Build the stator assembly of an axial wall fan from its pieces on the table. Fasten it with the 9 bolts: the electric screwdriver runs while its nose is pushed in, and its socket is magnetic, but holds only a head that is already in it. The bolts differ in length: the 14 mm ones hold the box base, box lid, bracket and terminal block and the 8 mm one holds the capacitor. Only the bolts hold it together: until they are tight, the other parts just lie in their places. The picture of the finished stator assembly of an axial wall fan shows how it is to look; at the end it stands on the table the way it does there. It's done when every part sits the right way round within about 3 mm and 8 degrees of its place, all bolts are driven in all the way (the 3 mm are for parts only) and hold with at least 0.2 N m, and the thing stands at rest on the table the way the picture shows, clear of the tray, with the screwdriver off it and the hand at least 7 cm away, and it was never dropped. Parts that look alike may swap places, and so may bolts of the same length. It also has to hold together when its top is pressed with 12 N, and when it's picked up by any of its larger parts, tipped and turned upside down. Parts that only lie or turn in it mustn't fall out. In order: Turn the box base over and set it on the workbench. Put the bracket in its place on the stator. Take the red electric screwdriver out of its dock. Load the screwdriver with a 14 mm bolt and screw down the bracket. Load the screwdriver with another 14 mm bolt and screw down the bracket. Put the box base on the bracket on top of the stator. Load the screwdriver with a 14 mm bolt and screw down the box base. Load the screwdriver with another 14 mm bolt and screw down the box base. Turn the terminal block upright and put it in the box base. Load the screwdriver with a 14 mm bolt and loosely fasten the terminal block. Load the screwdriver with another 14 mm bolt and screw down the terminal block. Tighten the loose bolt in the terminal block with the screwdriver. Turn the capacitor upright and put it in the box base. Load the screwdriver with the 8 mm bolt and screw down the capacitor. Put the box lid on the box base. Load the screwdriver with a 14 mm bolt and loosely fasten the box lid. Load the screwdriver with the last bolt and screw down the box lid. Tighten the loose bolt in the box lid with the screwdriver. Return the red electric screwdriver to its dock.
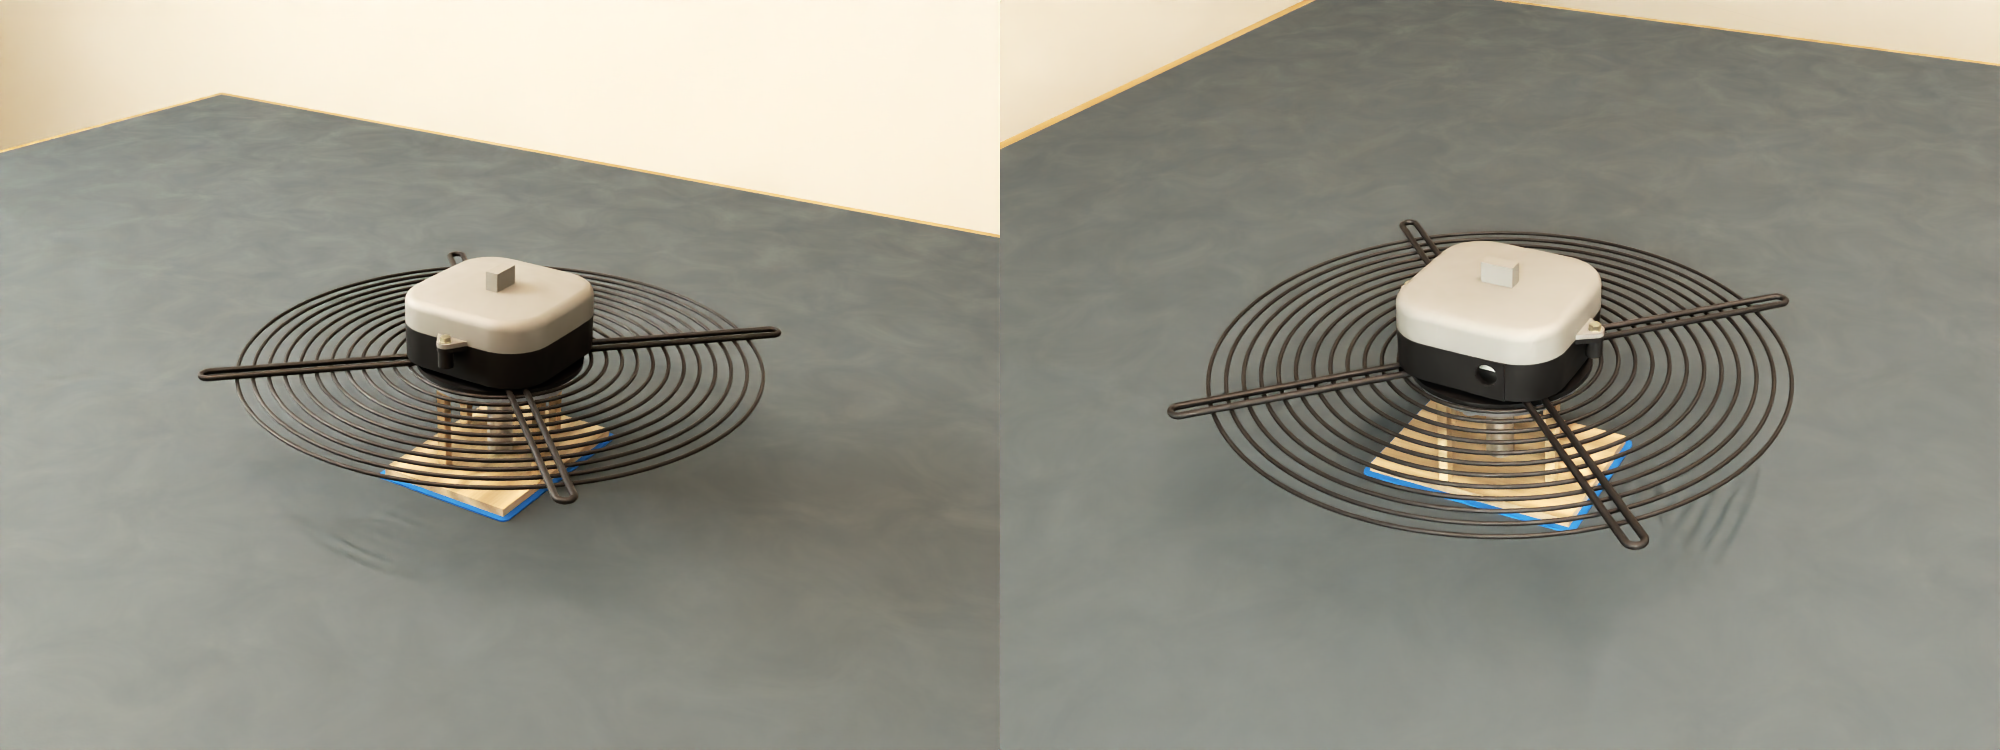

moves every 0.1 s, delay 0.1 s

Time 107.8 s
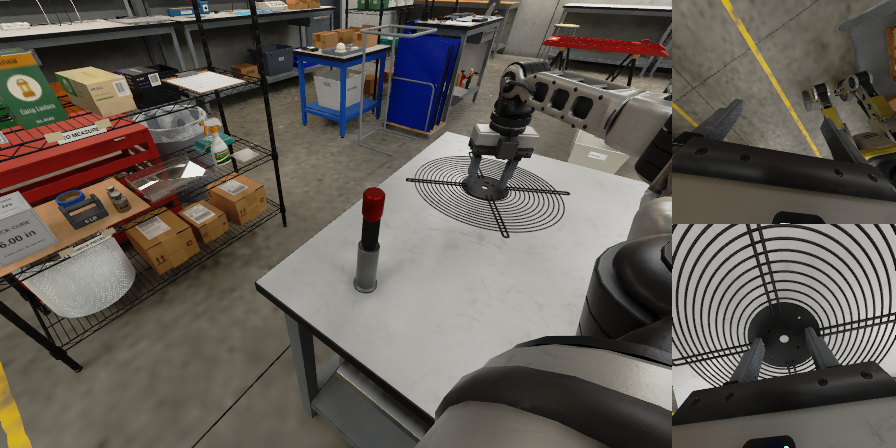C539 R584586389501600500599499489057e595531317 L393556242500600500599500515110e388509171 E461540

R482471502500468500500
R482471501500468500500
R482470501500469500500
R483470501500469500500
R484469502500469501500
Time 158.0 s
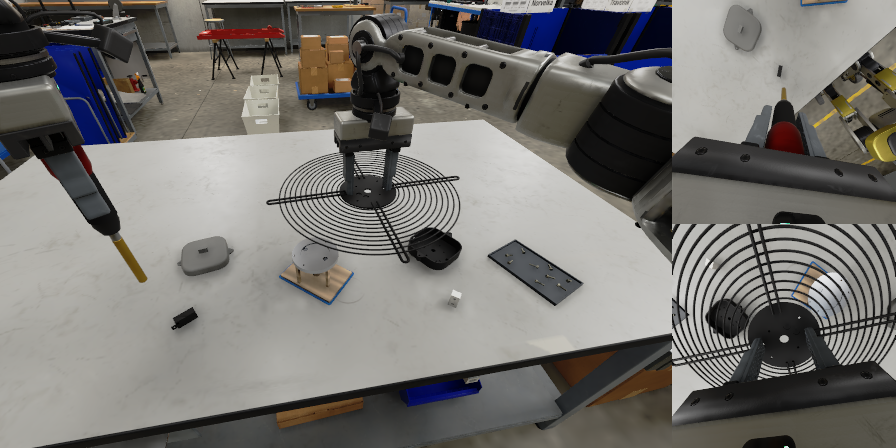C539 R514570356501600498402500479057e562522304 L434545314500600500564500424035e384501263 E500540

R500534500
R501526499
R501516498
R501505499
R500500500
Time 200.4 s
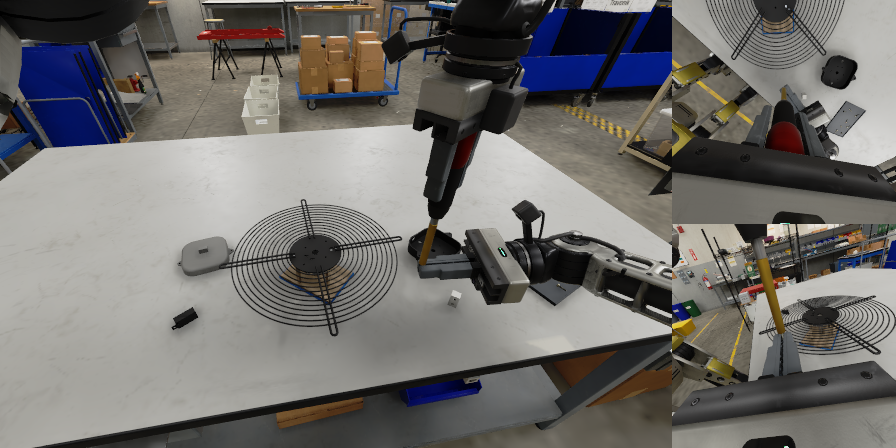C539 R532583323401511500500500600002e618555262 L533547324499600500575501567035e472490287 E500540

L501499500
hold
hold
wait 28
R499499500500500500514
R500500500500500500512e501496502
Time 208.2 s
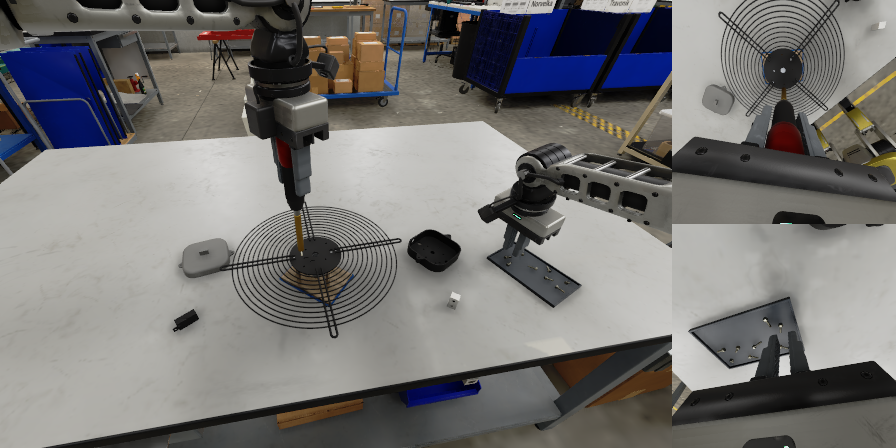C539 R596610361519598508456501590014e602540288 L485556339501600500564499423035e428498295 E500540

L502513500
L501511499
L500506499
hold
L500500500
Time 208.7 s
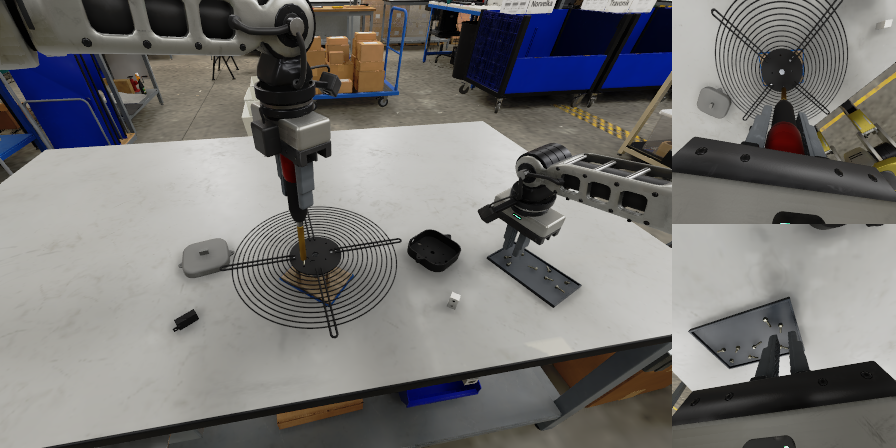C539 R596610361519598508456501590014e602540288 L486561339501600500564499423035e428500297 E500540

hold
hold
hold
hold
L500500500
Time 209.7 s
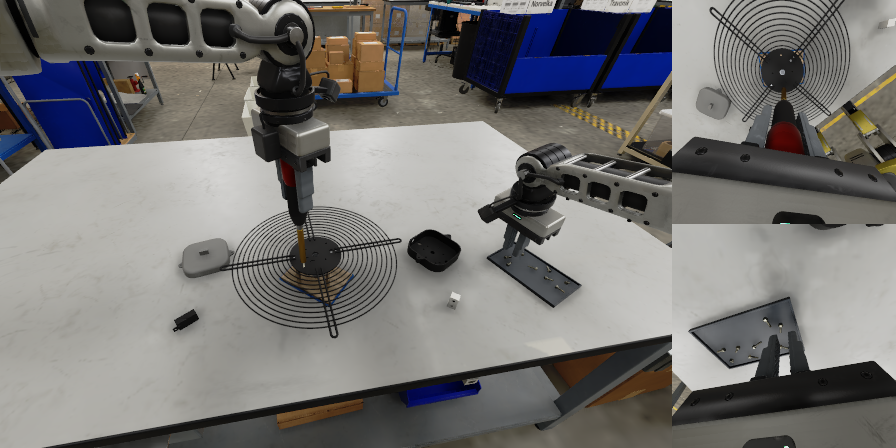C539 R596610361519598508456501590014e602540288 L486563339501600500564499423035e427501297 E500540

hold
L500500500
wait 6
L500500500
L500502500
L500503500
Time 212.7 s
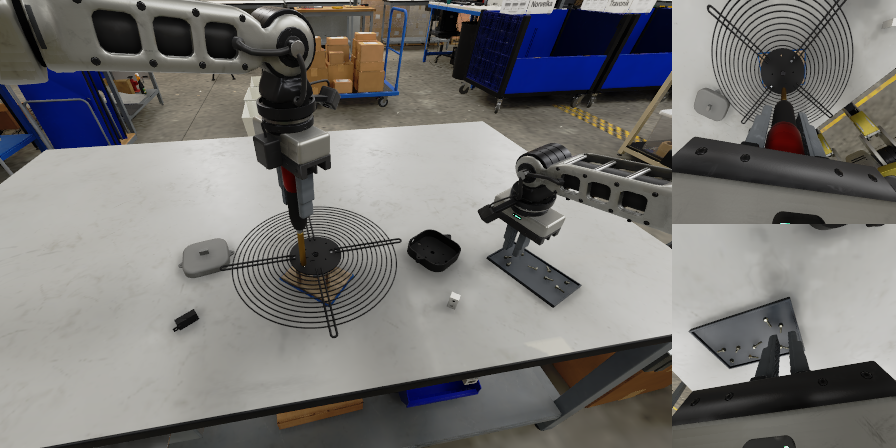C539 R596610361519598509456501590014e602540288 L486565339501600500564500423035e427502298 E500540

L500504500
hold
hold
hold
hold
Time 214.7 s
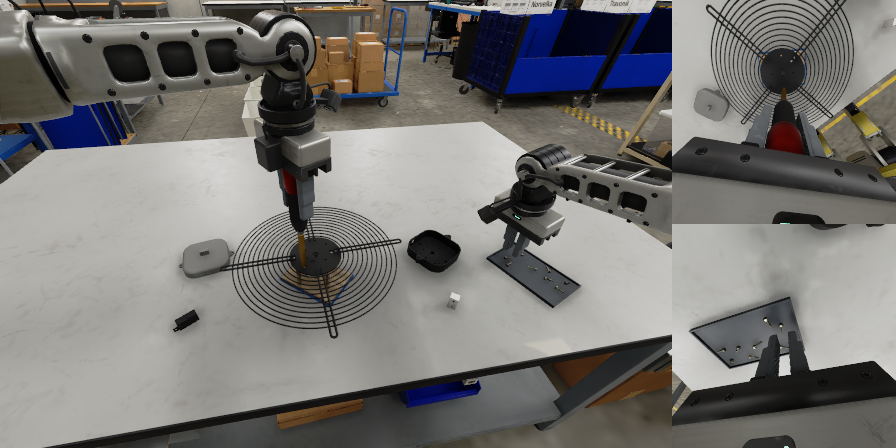C539 R596610361519598509456501590014e602540288 L486566339500600500564500423035e425512300 E500540

hold
hold
hold
Le498510502
hold
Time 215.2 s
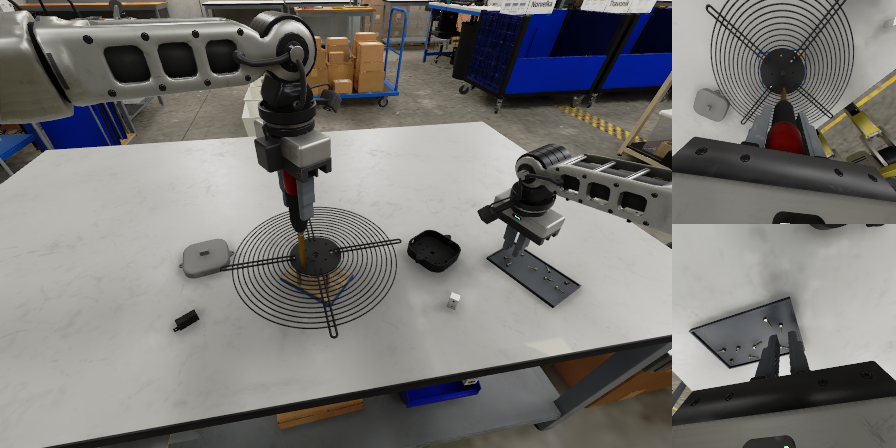C539 R596610361519598509456501590014e602540288 L486566339500600500564500423035e425512300 E500540

hold
L499505500
hold
hold
hold
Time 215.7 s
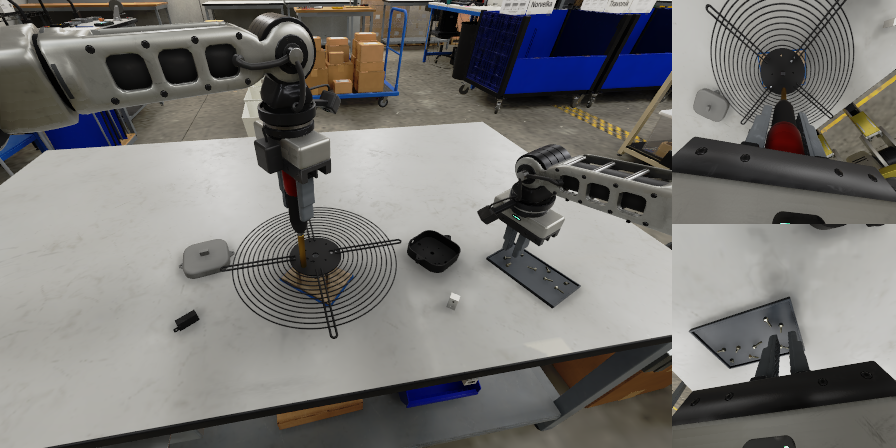C539 R596611361519598509456501590014e602540288 L486567339501600500564500423035e425514301 E500540

hold
hold
L500505500
hold
hold
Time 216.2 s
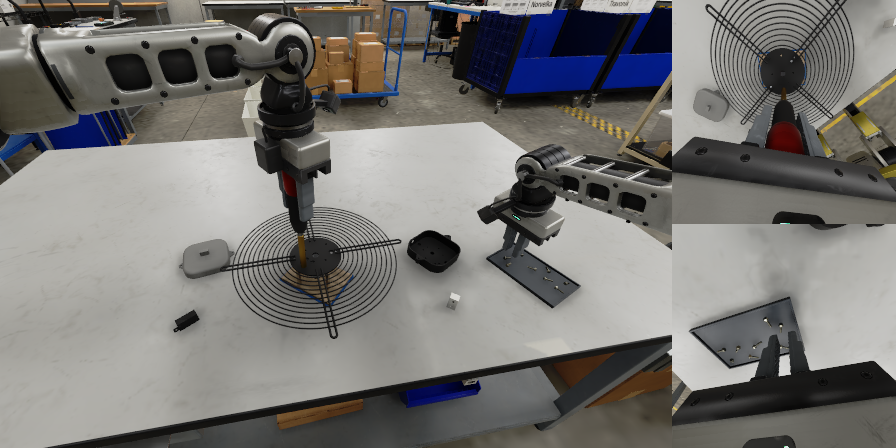C539 R596611361519598509456501590014e602540288 L486567339501600500564500423035e425514301 E500540

hold
hold
hold
hold
L500505500
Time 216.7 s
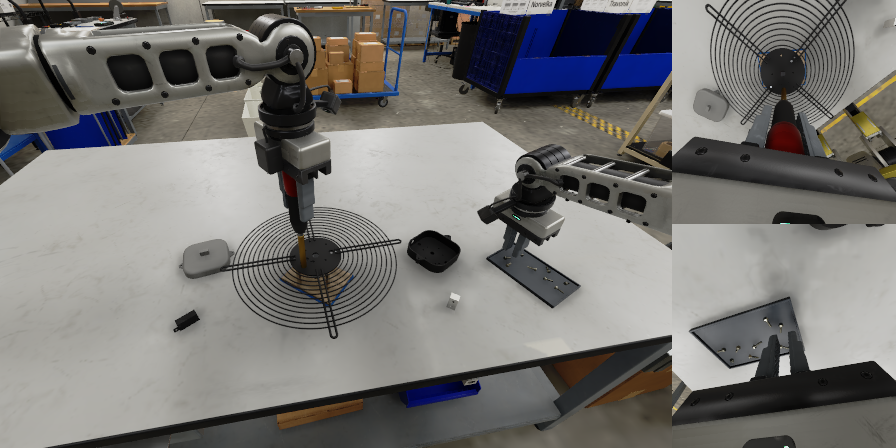C539 R596611361519598509456501590014e602540288 L486567339500600500564500423035e425514301 E500540

hold
hold
hold
hold
hold
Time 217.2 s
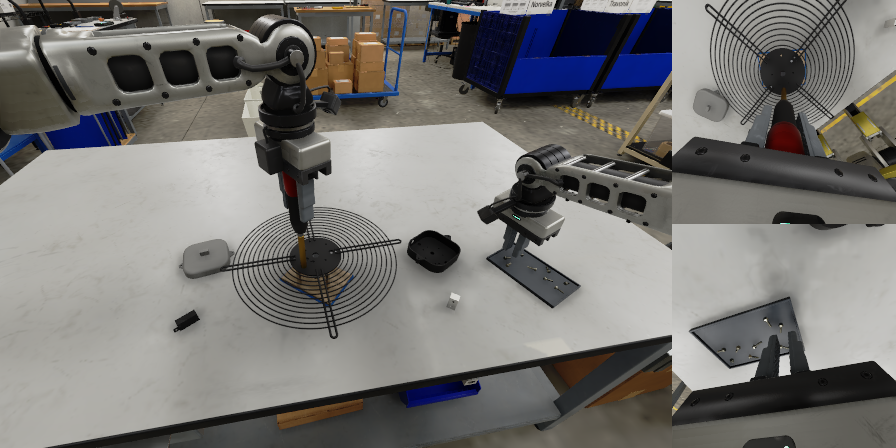C539 R596611361519598509456501590014e602540288 L486567339500600500564500423035e425514301 E500540

hold
L500505500
hold
hold
hold
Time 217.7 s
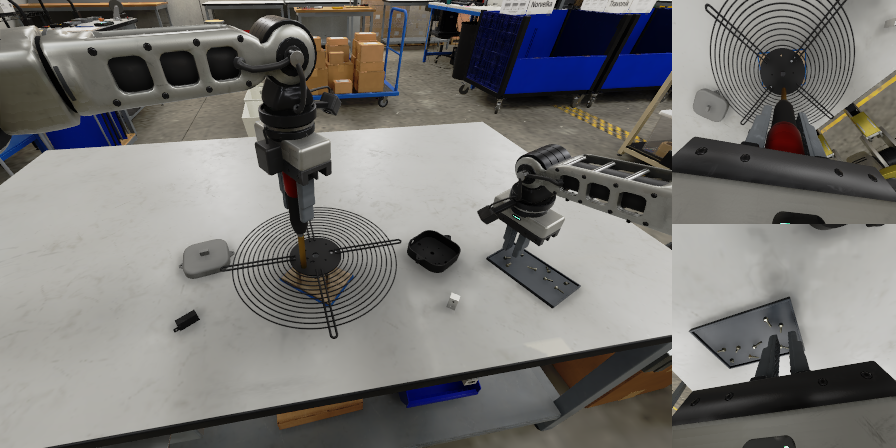C539 R596611361519598509456501590014e602540288 L486567339500600500564500423035e425514301 E500540

hold
hold
hold
hold
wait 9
Le498529504
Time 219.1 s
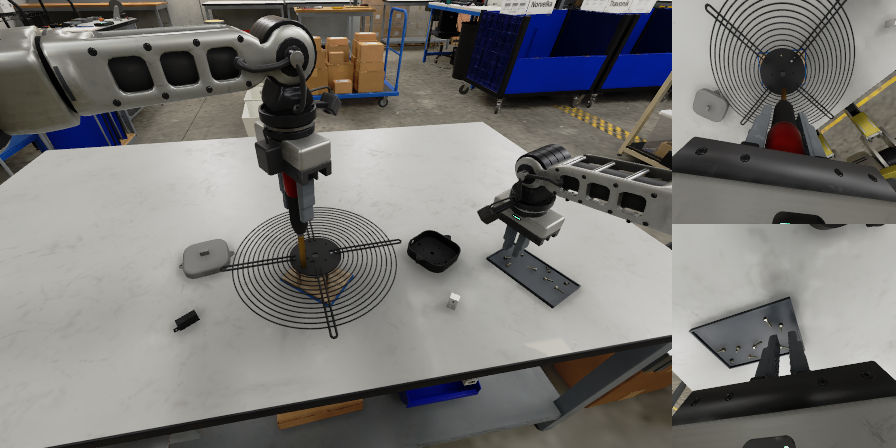C539 R596611361519598509456501590014e602540288 L486568339500600500564500423035e425514301 E500540

hold
hold
hold
L500505500
hold
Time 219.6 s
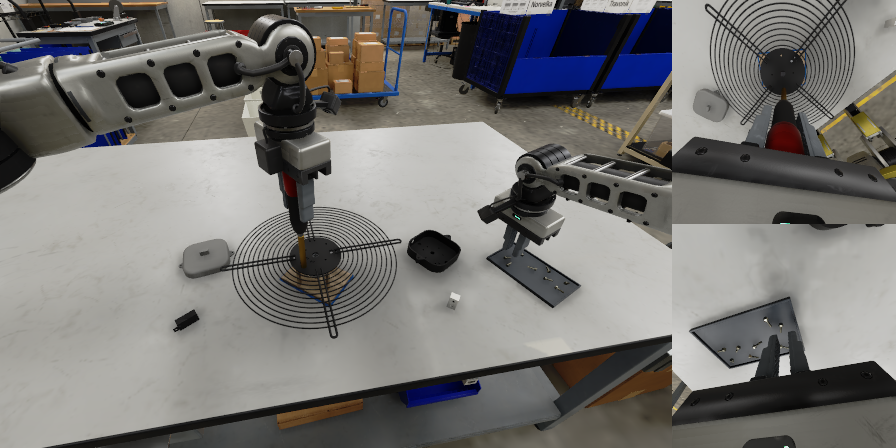C539 R596610361519598509456500590014e602540288 L486567339500600500564500423035e425521302 E500540

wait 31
R500502500 L500504500500498500500
R501506500500500499500 L500502500500489500500
R502510500 L500500500500482500500
R501511500 L500499500500486500500
R501509500 L500497500
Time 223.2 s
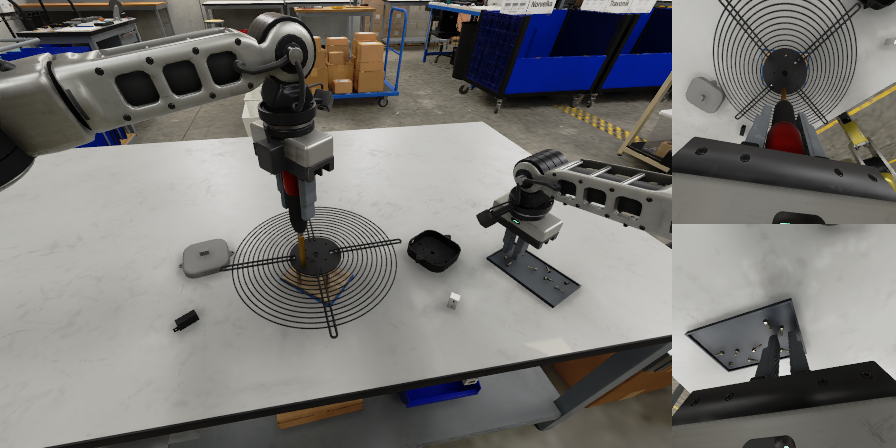C539 R597613361520598509457501590014e601541288 L486567339500600500576500435035e425521302 E500540

L500492501
R500502499500500500487 L500486501
L500487501
L500495500
hold
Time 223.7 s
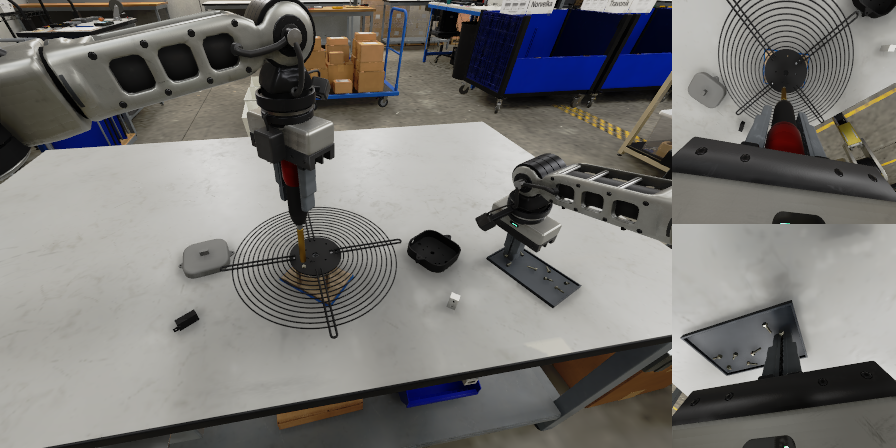C539 R597615361520598509457501590002e601542288 L486563340500600500577500436035e425519302 E500540

hold
R501501500
hold
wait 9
R500499500
R500494499500500501500
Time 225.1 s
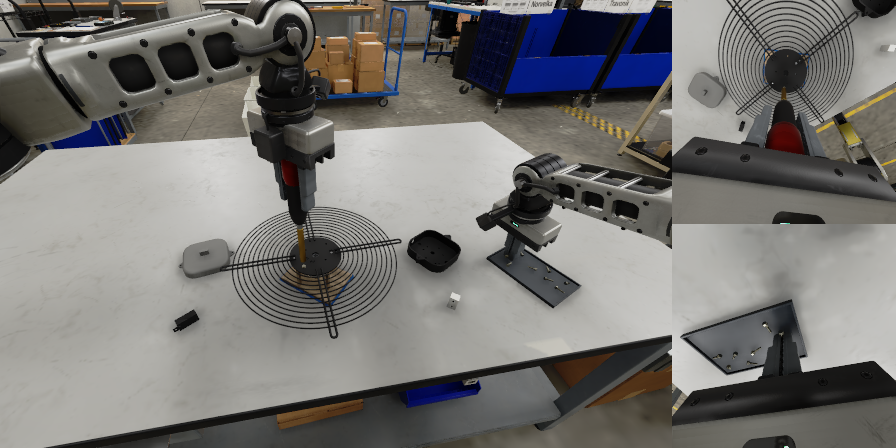C539 R597615361520598509457501590002e601542288 L486563340500600500577500436035e425519301 E500540

R501492501497500506500
R503494504493500514500
R502501505492500515500
R500506503496500509500
R499506501499500504500
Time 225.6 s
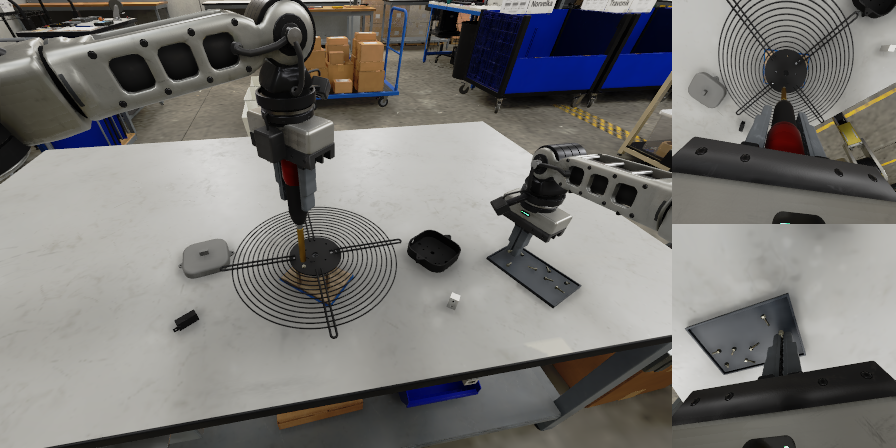C539 R598613362502600500456501590002e597542291 L486563339500600500577500436035e425519301 E500540

R500503500500500501500
R500501500500500500514
R500500500500500500507 L500499500
hold
hold
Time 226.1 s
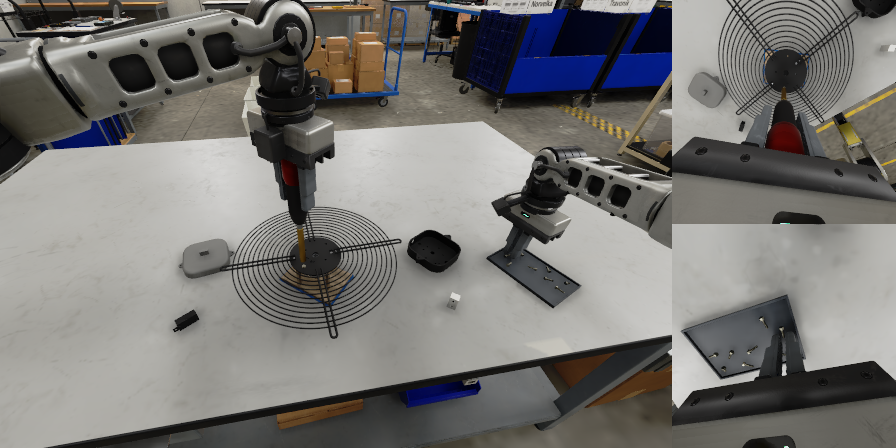C539 R598614362500600499456501590007e595544292 L486563340500600500577500436035e425519301 E500540

R499501500
R499503500
R500504500
hold
R501501500500500500493
hold
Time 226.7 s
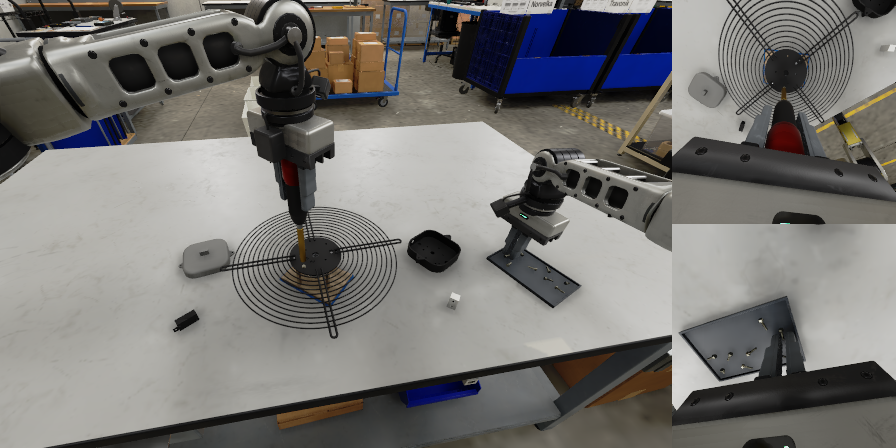C539 R597615362500600499456501590007e595544292 L486563340500600500577500436035e425519301 E500540

hold
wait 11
R501501500
hold
hold
hold
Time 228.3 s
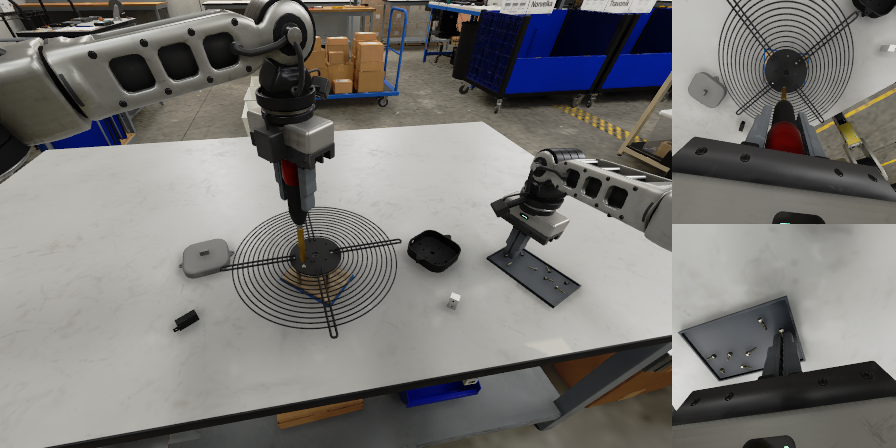C539 R597615362500600499456501590002e595544292 L486563340500600500577500436035e425519301 E500540

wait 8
R501497500 L500495500
R501488499 L500486499
R496477497500501502500 L503475497
R487470492500503508500 L509468495500501500500
R476473485499505517500 L521472492500503500500
R465483477499508527500 L536486487500505500500
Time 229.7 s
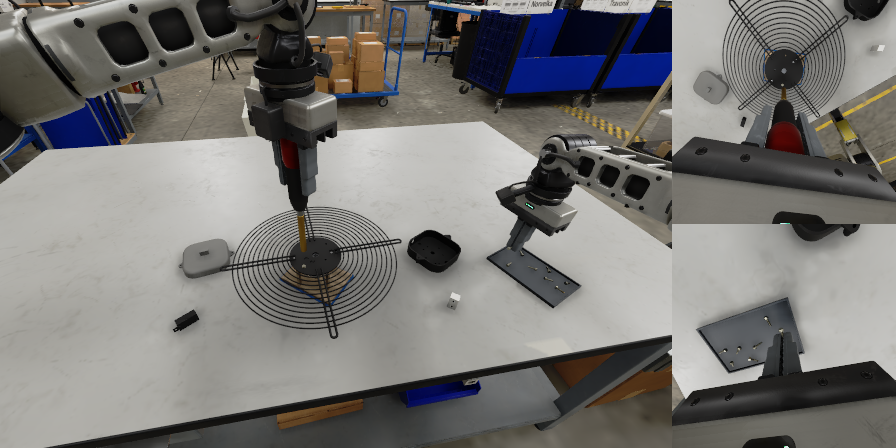C539 R595607361496600500458499591002e600540289 L488554339500600500577500436035e428514301 E500540

R457489472498510533500 L545496484500505500500
R453490471496510535500 L548499484500505500500
R452488471495509535500 L548498485500506500500
R454486471494508535500 L549498485500506500500
R456485470493508536500 L549498485500506499500
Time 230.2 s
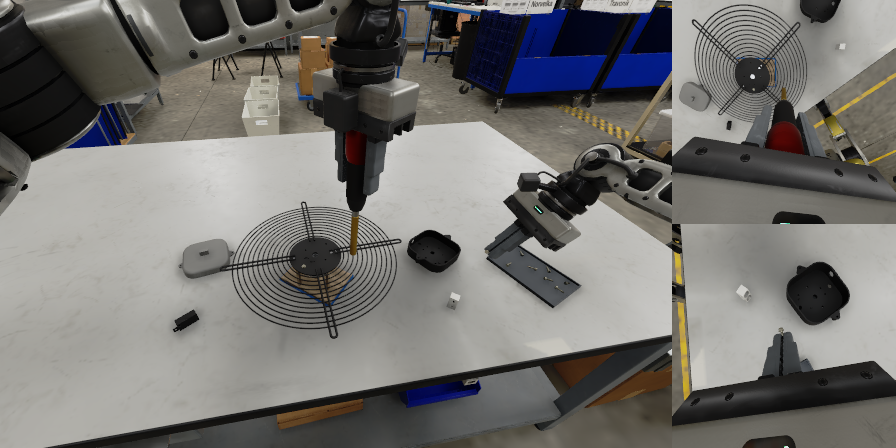C539 R573599346443582500479485597002e613545275 L510550331500600500570500429035e446511302 E500540

R456484469491507536500 L547498485500505499500
R456484469491505535500 L539497486500504500500
R457485469491504534500 L527498490501503500500
R461488473491503530500e502517485 L515499495501502499500
R465491482494502521500 L505499498
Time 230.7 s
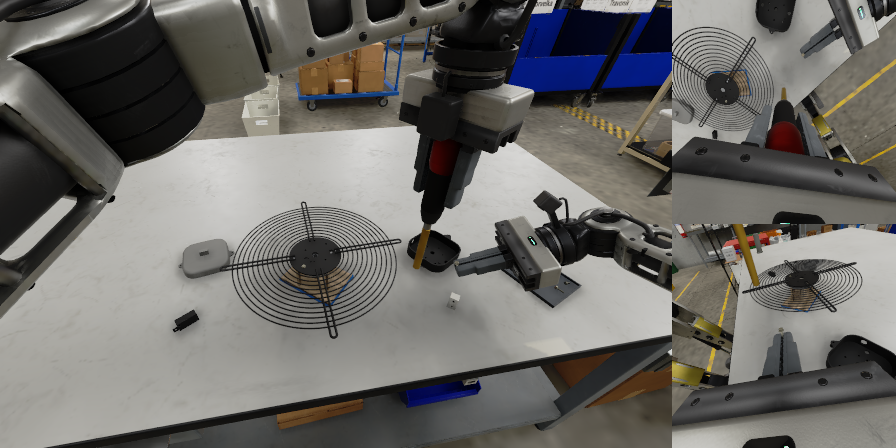C539 R549591330405532500498494600002e618555262 L532549323500600500564500423035e466510299 E500540

R471495490497501512500
R478497495
R486499499499500501500
R494500500
hold
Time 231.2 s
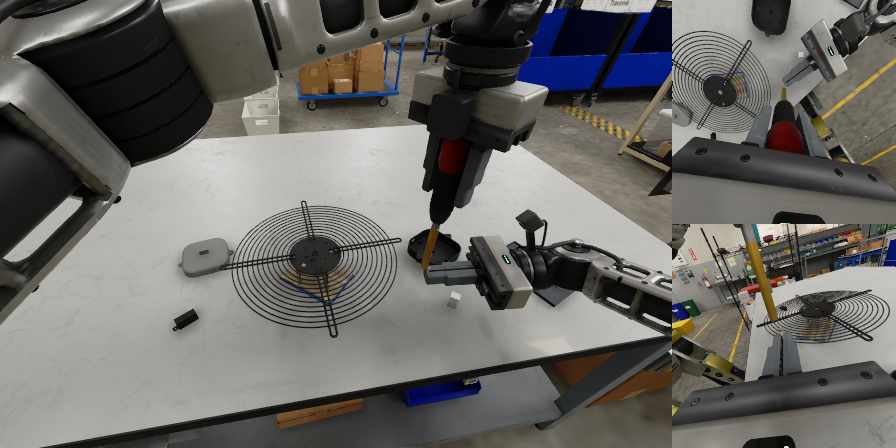C539 R535587324401511500500500600002e617559261 L534548323501600500563500422035e467509298 E500540

hold
R500500500
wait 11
R498499499
R495495496
R493492494
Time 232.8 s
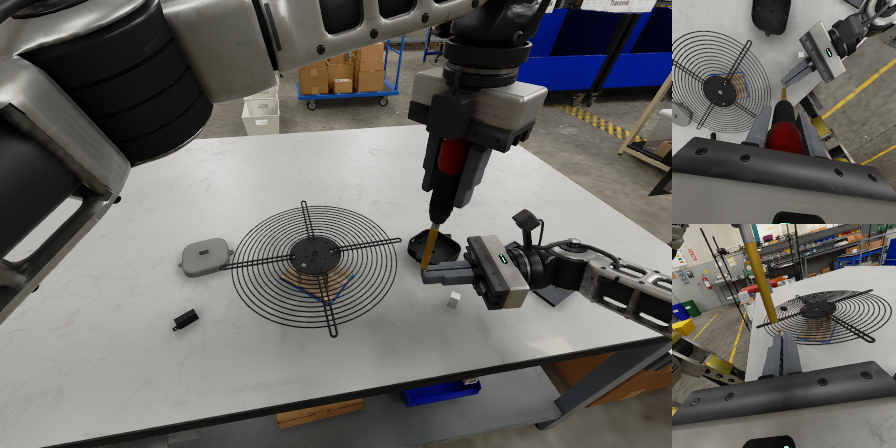C539 R534587324401511500500500600002e617559261 L534548323501600500563500422035e467509298 E500540

R495493496
R498495499
R500496500
R499496501
R499496502
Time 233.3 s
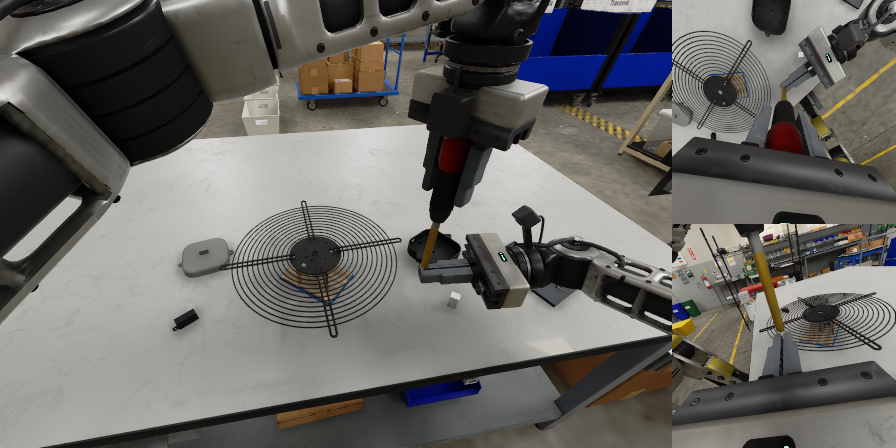C539 R533585323401512500501500600002e618558260 L534548323501600500563500422035e467509298 E500540

R499497502
R498498500
R499498499
R501498498
R502498499 L501502500500495500500
